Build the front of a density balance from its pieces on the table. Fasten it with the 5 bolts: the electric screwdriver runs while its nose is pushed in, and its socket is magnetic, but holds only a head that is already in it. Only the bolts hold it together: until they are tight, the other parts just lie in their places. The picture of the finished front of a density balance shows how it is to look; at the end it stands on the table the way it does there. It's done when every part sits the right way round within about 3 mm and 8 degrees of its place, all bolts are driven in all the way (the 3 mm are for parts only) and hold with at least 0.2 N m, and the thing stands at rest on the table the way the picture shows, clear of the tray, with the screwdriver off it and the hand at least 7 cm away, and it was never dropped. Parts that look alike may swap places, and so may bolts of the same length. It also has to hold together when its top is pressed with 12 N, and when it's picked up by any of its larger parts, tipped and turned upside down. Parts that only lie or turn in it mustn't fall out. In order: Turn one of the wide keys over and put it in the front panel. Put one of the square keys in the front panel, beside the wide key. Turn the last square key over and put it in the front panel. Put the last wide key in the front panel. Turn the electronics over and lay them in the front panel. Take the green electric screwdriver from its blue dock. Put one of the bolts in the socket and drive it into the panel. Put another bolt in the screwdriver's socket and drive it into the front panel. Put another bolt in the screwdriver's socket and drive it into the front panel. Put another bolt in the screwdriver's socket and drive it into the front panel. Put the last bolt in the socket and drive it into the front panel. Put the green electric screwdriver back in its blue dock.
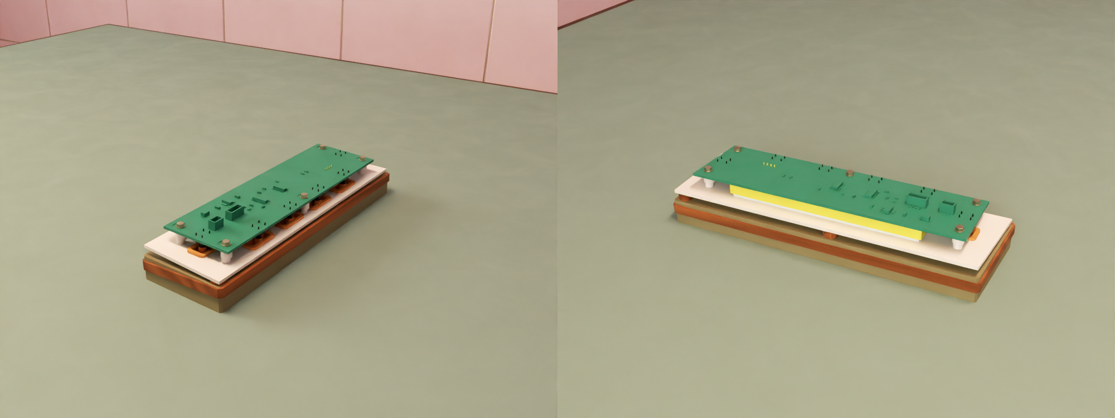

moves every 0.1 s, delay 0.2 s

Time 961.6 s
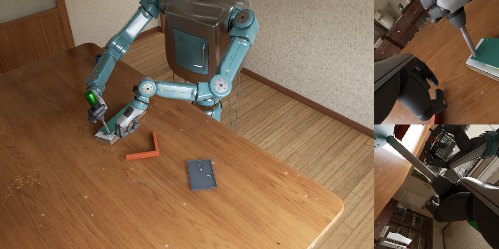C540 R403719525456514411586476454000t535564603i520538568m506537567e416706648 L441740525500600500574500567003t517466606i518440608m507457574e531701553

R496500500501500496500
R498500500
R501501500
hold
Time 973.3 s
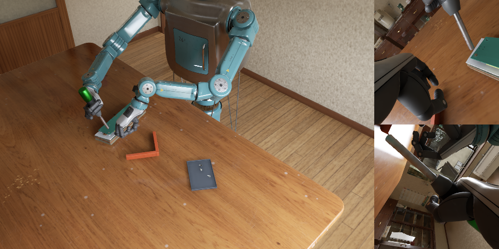C540 R400715524457518411583469454000t535564603i520538568m505538567e413703648 L441740525500600500574500567003t517466606i518440608m507457574e531701553

hold
hold
Ri501509489
hold
hold
hold
hold
hold
hold
hold
hold
hold
hold
hold
hold
hold
hold
hold
hold
hold
hold
Ri502509489
hold
hold
hold
hold
hold
hold
hold
Ri501509489
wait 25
Rm501508492
hold
hold
hold
hold
Ri501509490m500508492
L500499500e503490492
Le504482486
Le504480486
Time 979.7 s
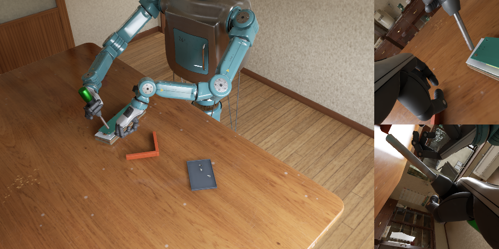C540 R400715524457518411583469454000t535564603i520538568m506538567e413703648 L441740525500600500574500567003t517466606i518440608m507457574e531701553

Le503480487
Le502479488
Rm499508491 Le501479489
Le501483492
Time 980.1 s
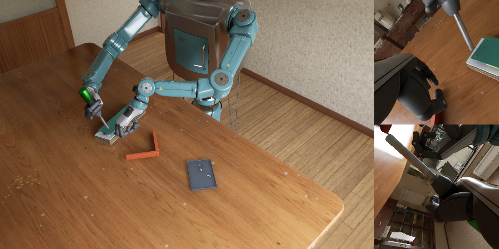C540 R400715524457518411583469454000t535564603i520538568m506538567e413703647 L441740525500600499574500567003t517466606i518440608m507457574e532693548

hold
Ri501509489
hold
hold
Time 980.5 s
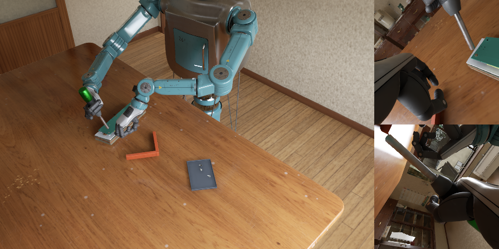C540 R400715524457518411583469454000t535564603i520538568m505538567e413703648 L441740525500600500574500567003t517466606i518440608m507457574e532687544

hold
Rm501508491
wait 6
Rm500508492
hold
hold
hold
hold
hold
R502493502500499497500 L507502497500495500500
R506484505498498492500 L518504493500487501500
R509474508497497488500 L527504490500479501500
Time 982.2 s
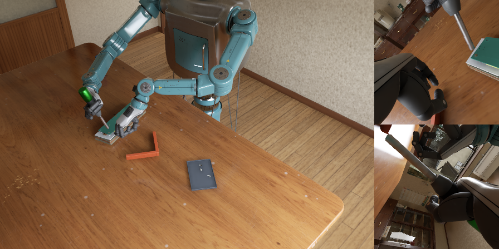C540 R400715524457518411583469454000t535564603i520538567m505538567e413703648 L441740525500600500574500567003t517466606i518440608m507457574e532687544

R512468510496496486500 L531504489499474501500
R513464510495496484500 L532505488498471501500e512506498
R513463510495496483500 L533505488497470501500
R513463509495496484500 L535505487495470501500
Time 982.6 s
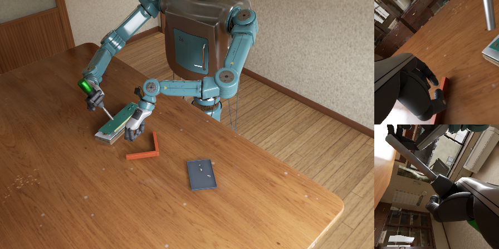C540 R404705527464520409579454459000t535564603i520538567m505538567e410702652 L451742521499600499553501585003t517466606i518440608m507457574e538690543

R514462508494495484500 L537505487493471501500
R514467508495496485500 L537505488491471501500
R512472507496497487500 L535504489490471500500e502507503
R507481504497498492500 L533504490489471499500
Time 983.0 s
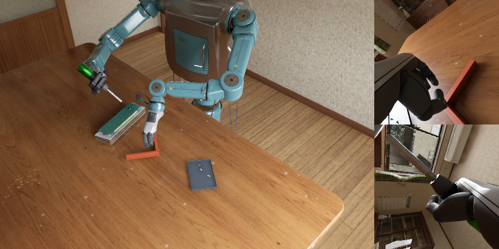C540 R410689531475520405567434468000t535564603i520538567m505537567e407701655 L466744516498600492511509599003t517466606i518440608m507457574e543693543

L532505489489472499500
R501498500500499499500i502509490 L532506490490472499500
L533504490490471499500
L531504490492472500500e492490497
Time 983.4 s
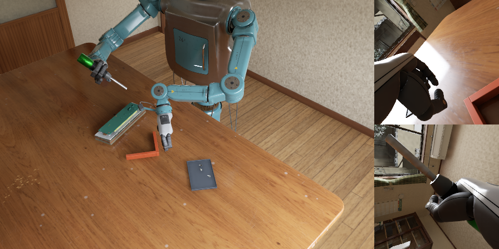C540 R414681533480519404559424473000t535564603i520538567m505537567e407701656 L481745511504597477470523592003t517466606i518440608m507457574e544697545

L530504489494474501500e491472488
R500500500 L530503486496474503500e495473488
L530505487498473508500e504487493
L530506488500474512500
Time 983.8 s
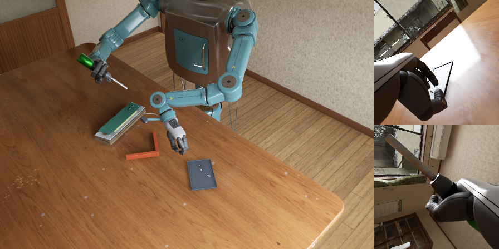C540 R414681533481519404559424474000t535564603i520538567m506537567e408701656 L495747506515594469436533570003t517466607i518440608m507457574e541694544

L529506490502477516500
L527505491502481519500
L524504492502486519500
L518504493502491515500e530497496
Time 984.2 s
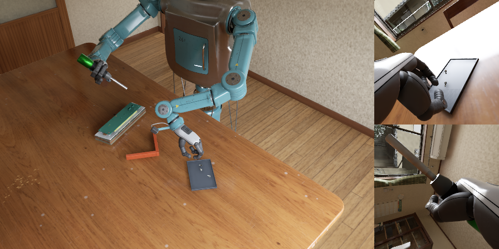C540 R414681533481519404559424474000t535564603i520538567m506537567e408701656 L507750501510596474411520540003t517466607i518440608m507457574e547691542

Ri501509489 L509502497
L502500499500499502500
hold
hold
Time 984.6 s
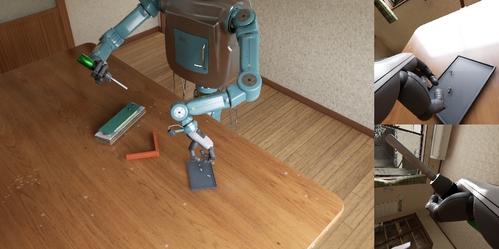C540 R414681533481519404559424474000t535564603i520538567m506537567e408701656 L514751499494597476404501526003t517466606i518440608m507457574e559691540

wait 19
Ri501509490
hold
hold
hold
hold
hold
hold
Rm499507491
hold
hold
hold
Rm500508492
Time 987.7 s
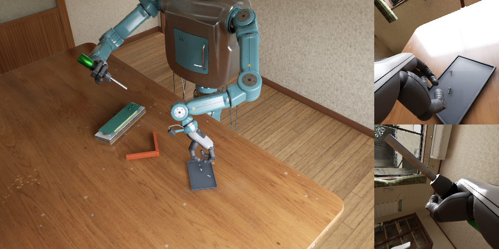C540 R414681533481519404559424474000t535564603i520538567m505537566e408701656 L514751499494597476404500526003t517466606i518440608m507457574e559691540

hold
Rm501508492
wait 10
L500502500500496500500
L499504499500491500500
L498505497500486500500
L498505496500483500500
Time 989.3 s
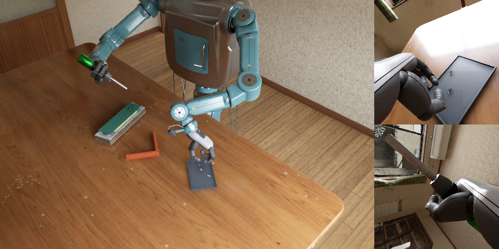C540 R414681533481519404559424474000t535564603i520538567m506537567e408701656 L514752498494597475403500524003t517466607i518440608m507457574e558691540

L498506496500482500500
L498506496500482500500
L498506497500483500500
L498506498500486500500
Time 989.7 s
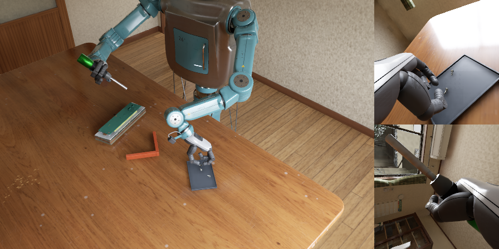C540 R414681533481519404559424473000t535564603i520538567m506537567e408701656 L514754497500597475400500501003t517466606i518440608m507457574e550693542

L499506499500490500500
L499506499500495500500
L499506500500498500500
L500506500
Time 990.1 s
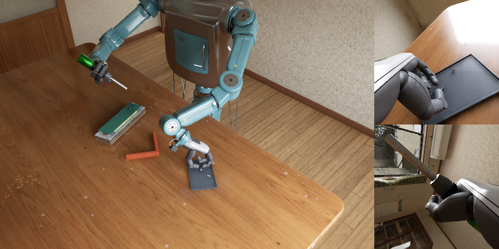C540 R414681533481519404559424473000t535564603i520538567m506537567e408701656 L513757496505597476402500480003t517466606i518440608m507457574e540693544

L500504500
hold
hold
hold
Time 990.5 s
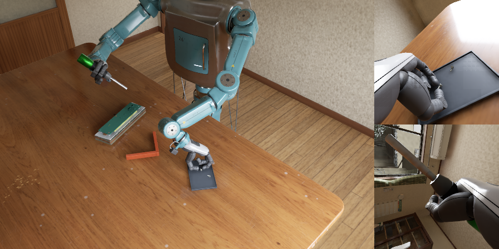C540 R414681533481519404559424474000t535564603i520538567m506537567e408701656 L513759496506597476402500478002t517466606i518440608m507457574e538694545

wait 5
L500501500
Rm500508492 L500502500
L500503500
hold
L500504500
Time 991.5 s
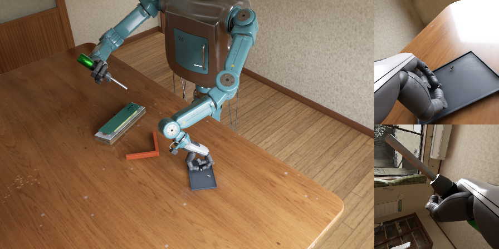C540 R414681533481519404559424474000t535564603i520538567m506537567e408701656 L513759496506597476402500478002t517466606i518440608m507457574e538694546

Li499500500
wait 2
L501503500
hold
Lt500496501i500504501
hold
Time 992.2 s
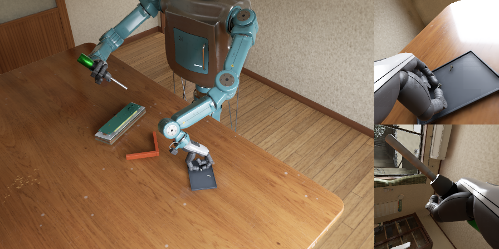C540 R414681533481519404559424474000t535564603i520538567m505537567e408701656 L513759496506597476402500478002t517465606i518440607m507457574e538694546

Li500504501
L500503500i501505500
Li501505500
Lt500499500
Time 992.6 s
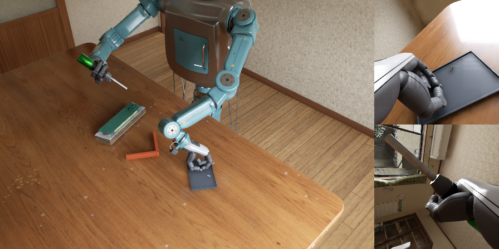C540 R414681533481519404559424474000t535564603i520538567m505537567e408701656 L513759496506597476402500478000t518462606i519444608m507457574e538694546

Lt500497500
Lt500501500e499516508
Lt500498499i500503499m500500497
Lt500498498i500504497
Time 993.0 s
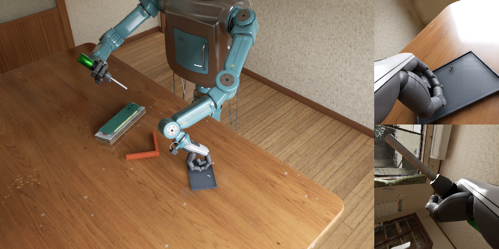C540 R414681533481519404559424474000t535564603i520538567m505537567e408701656 L513759496506597476402500478000t518461606i519448608m507457574e538694546

Lt500496498i500504498m500500497
Lm500500497
L500502501m500500497
Lm500500497
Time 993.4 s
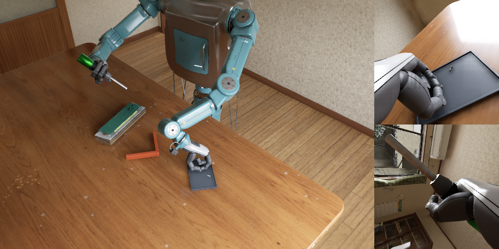C540 R414681533481519404559424474000t535564603i520538567m505537567e407701656 L513759495506597476402500478000t518461605i519448607m507456572e537697547

Lm500500497
Lm500500497
Lm500500497
Lm500500497
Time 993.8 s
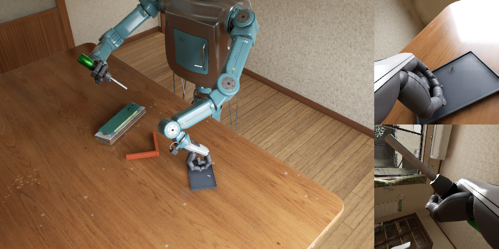C540 R414681533481519404559424474000t535564603i520538567m505537567e407701656 L513759495506597476402500478000t518461606i519448607m507456568e538697547

Lm500500497
Lm500499498
hold
Ri502509489 Lm500499499
